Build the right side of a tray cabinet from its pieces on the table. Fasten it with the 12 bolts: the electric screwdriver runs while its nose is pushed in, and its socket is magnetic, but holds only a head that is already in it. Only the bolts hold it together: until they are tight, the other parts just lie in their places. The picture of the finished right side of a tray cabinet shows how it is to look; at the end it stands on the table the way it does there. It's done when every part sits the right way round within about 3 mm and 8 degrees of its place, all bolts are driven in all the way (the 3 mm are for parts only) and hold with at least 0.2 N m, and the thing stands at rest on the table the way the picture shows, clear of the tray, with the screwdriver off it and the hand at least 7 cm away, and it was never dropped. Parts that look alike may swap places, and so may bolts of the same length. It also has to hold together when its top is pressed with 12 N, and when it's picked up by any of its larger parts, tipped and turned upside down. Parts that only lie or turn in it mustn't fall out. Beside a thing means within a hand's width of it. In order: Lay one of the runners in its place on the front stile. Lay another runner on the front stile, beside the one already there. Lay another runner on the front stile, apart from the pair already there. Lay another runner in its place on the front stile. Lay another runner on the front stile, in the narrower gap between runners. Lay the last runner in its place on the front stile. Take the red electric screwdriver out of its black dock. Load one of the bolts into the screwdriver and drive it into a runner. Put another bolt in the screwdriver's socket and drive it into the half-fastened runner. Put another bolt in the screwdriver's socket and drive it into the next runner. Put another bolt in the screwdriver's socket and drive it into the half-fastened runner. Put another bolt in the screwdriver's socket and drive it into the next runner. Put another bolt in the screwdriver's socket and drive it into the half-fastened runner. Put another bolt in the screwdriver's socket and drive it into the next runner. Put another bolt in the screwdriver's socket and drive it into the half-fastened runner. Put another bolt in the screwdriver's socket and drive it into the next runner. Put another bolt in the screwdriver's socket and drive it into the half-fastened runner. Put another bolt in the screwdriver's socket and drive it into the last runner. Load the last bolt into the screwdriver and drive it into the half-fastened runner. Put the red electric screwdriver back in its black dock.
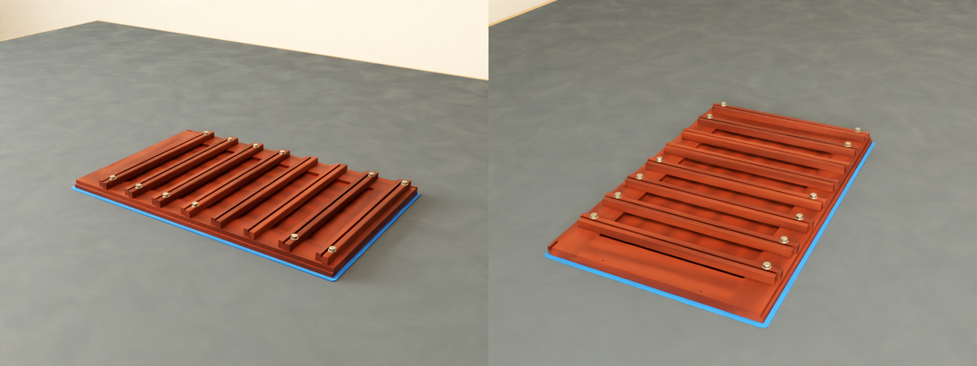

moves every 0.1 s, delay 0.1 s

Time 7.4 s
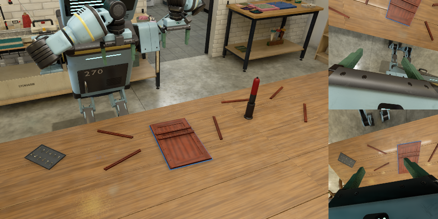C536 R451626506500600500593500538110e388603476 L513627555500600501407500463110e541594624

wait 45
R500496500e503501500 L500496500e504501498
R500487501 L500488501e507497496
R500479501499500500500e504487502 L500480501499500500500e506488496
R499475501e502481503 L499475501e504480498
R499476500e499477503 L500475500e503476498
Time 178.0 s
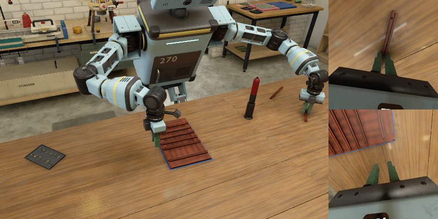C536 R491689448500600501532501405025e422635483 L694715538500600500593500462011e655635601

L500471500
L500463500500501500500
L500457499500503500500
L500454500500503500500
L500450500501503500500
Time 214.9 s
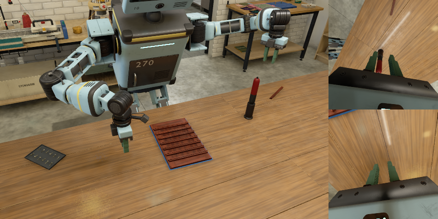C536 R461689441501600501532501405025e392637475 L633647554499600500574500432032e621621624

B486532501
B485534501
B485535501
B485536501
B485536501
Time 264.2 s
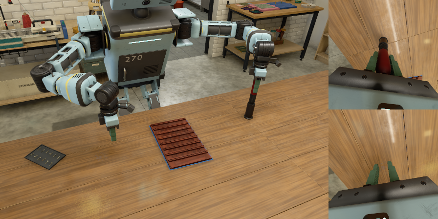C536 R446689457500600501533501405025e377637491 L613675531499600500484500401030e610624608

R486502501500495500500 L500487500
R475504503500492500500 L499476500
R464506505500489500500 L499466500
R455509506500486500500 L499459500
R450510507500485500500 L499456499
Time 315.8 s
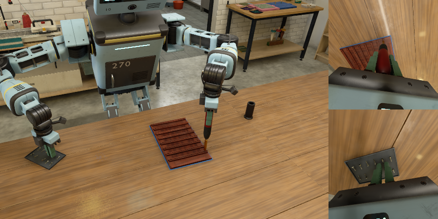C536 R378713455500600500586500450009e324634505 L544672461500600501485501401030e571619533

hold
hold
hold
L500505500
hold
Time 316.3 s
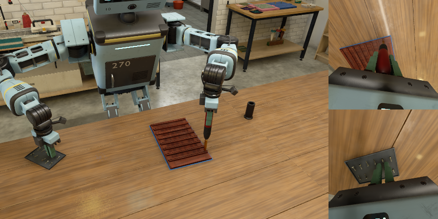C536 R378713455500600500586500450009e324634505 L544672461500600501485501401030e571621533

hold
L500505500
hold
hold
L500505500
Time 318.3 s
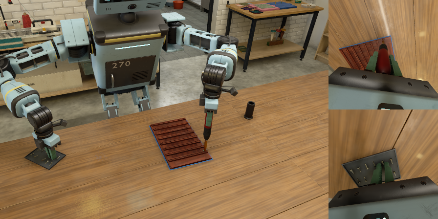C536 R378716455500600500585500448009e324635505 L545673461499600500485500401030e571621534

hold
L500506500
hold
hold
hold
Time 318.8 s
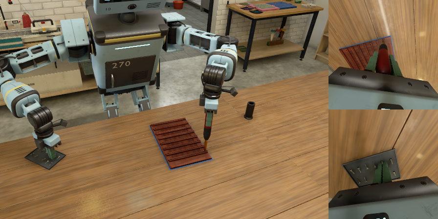C536 R378716455500600500585500448002e324635505 L545673461499600500485500401030e571621534

hold
hold
hold
hold
hold
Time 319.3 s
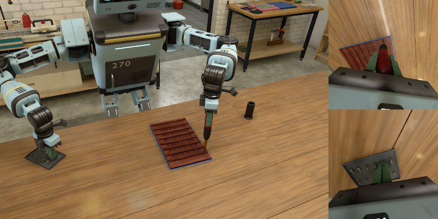C536 R378716455500600500585500448002e324635504 L545673461499600500485500401030e571621534

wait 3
R500500500
R500497500
R500492500
R502486500
R508484501500501499500
R517485503501503499500
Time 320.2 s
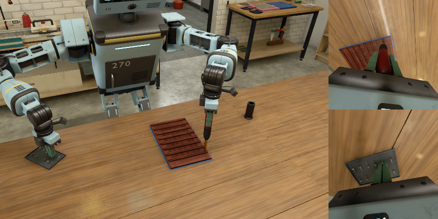C536 R378713455500600500585500448002e324634505 L545673461499600500485500401030e571621534

R528489507501505498500 L500506500
R540493510501506497500
R548497512502507496500
R552500513502508495500
R553501513502509495500
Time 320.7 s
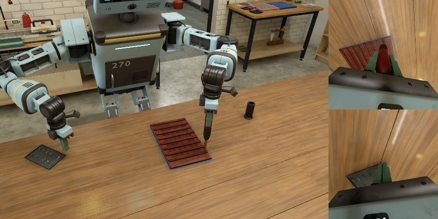C536 R396707459505600501580497440002e329638499 L545674461499600500485500401030e571621534

R553501514503509496500
R553501514503508496500e530518478
R553501514502508495500
R554501513502508495500
R553501514503509496500
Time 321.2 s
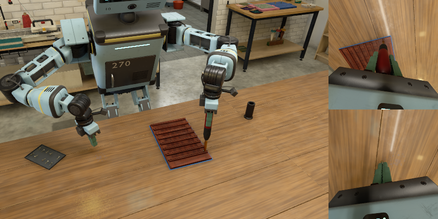C536 R425707466514599504568493427002e344649487 L545673461499600501485500401030e571621534

R553501513503509496500
R553501514503508495500
R553500515503508495500e541515487
R553500514503508496500
R553499513503508496500
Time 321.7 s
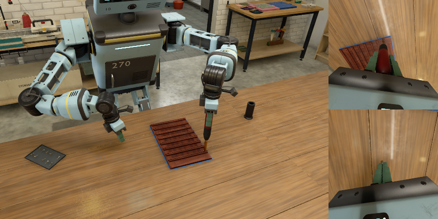C536 R455708474523597507555493417002e366660479 L545674461499600501485500401030e571622534

R553499513504508496500
R553501514504508496500 L500505500
R553501514504508496500
R552500514504508496500
R550500514504508496500 L500506500
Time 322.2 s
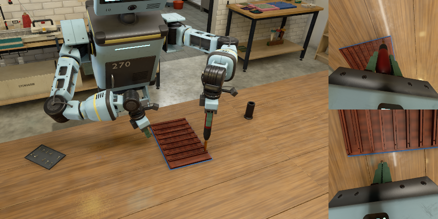C536 R484708481531595510541496409002e391667476 L545673461499600500485500401030e571622534

R546502512503508496500
R538505510502506496500
R528507507502504497500
R517508504
R508508501501501499500
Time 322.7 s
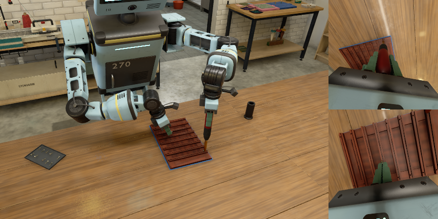C536 R507709487538592511529499404002e410670480 L545674461499600500485500401030e571622534

R503507500500501500500
R500505499
R500503499500500500500
hold
hold
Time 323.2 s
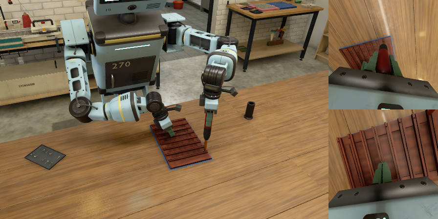C536 R510711488539591511528500404002e412671481 L545674461500600500485500401030e571622534

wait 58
L500503500
L500493500
R499502500 L500485500
R499499500 L500486500
R498496500 L500491501
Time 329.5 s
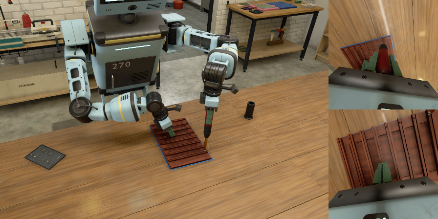C536 R510711488539591511528500404002e412671481 L545670461499600500485500401030e571620534

R498491500 L498496501
R495489499 L496496502499500501500
R486489499 L490496506499500503500
R476490499 L484497511498501506500
R465492498 L474500517497502509500
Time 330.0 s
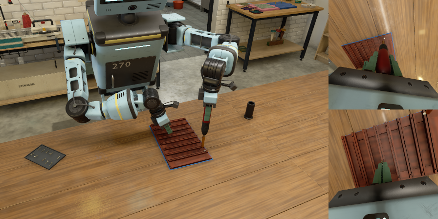C536 R505706487539592511528499404002e409670480 L541667463496600499484499401030e572619535

R457494497 L466502522496502512500
R451495497 L460502525496502514500e514509518
R449496497 L456502528496502516500
R448497497 L455502529495502516500
R449498497 L456503529495503516500
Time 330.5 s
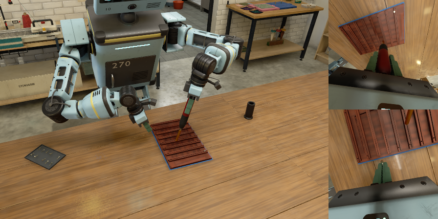C536 R480703486539591511528499404002e386668478 L521669477471595492482486403030e580624544

R455497497 L456502529495503516500
R462497498 L457502528495502515500
R473498498 L460500523495502513500e505512509
R484499499 L464498517496502512500
R493500499 L471497511497501509500
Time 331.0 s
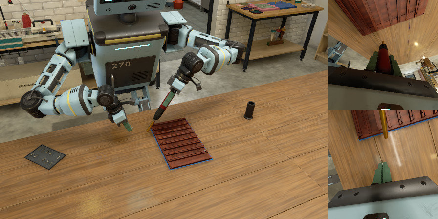C536 R459702485539591511528500404002e363664482 L498670491446583485484473405030e584633551

L477495506498501505500
L485497502499501503500
R500500501 L491497500
hold
hold
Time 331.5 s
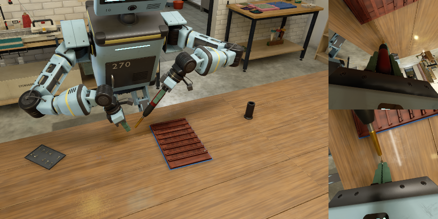C536 R458702485539592511528500404002e361664483 L489668494440579484485469406030e583636549

hold
hold
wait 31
R504502501
R508504503
R509504504
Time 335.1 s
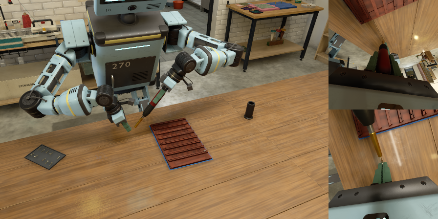C536 R460702485539592511528500404002e362664483 L489668494440579484485469406030e583636549

R508502503
R506499502
R503497501
R501496500
R500495500
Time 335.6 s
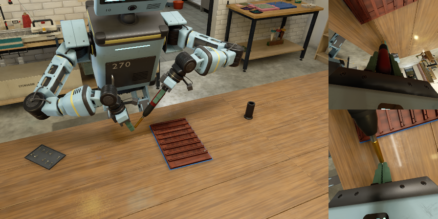C536 R463702487538592511528500404002e366666482 L489668494440579484485469406030e583636549

R500495500502500494500
R500496500504500487500
R501498501505500484500 L499502500
R502499501505500483500
R503500501505500483500
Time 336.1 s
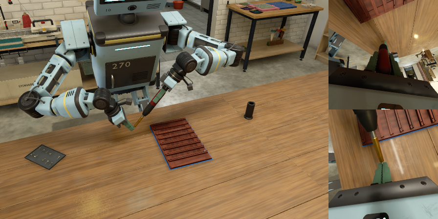C536 R463702487553583516528500404002e359667486 L489667494439578484485469406030e583636550

R504500501505500484500
R503499501503500489500 L499502500492510496500
R502499501501500495500 L499502500483523494500
L500503500478529493500e499500499
L499502500478528493500
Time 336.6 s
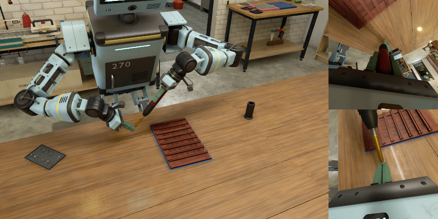C536 R464702487568571519528500404002e351669492 L489668494440578484463455418030e583636549

L499501500495506498500
L499502500516479504500
L499502500527464508500
L499502500531459509500
L499501500531458509500e499494499
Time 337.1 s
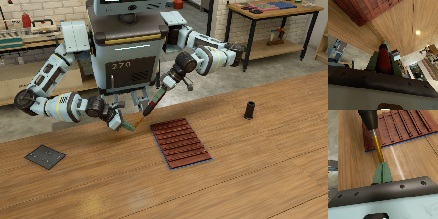C536 R464702487568571520528500404001e351669492 L489668494440578484483468407030e583636549

L499501500530460508500
L499501500513483503500
L500502500491512497500
L500502500480527494500
L499502500478529493500
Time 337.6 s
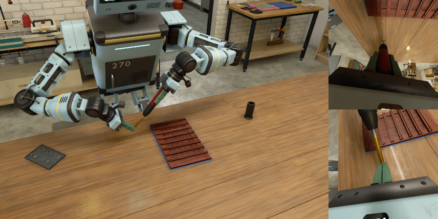C536 R464702487568570519528500404001e351668492 L489668494440578484509487401030e583635549

L499501500485520495500
L499501500494508498500
hold
hold
hold
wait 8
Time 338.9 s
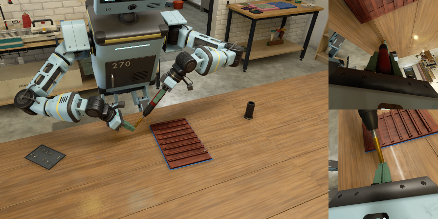C536 R464702487568570520528500404001e351668492 L489668494440578484485469406030e583636550

hold
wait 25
R500500500500500499514
hold
hold
hold
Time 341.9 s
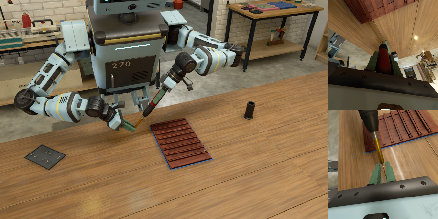C536 R464702487569570520528499404015e351668493 L489669494440579484485470406030e583636549

hold
R499499499 L502498500
R497498499 L504497501
R493496498500500501500 L506497501
R489494496499500502495 L508498501
R482493492497498503500 L510498496501499498500e502493501
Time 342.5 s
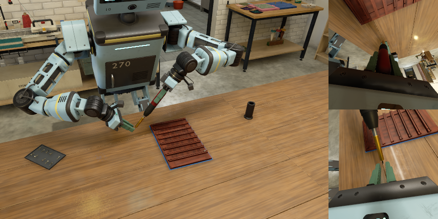C536 R462701487568570520528500404015e350667493 L491668494440579484485470406030e583636550

R474495489496496504500 L511498490502499495500
R465498484494494506500 L511497481503499492500
R458502479491492508500 L511496473504499490500
R453505477490491510500 L511495466505498488500
R450506476490490511500 L511495462505498486500
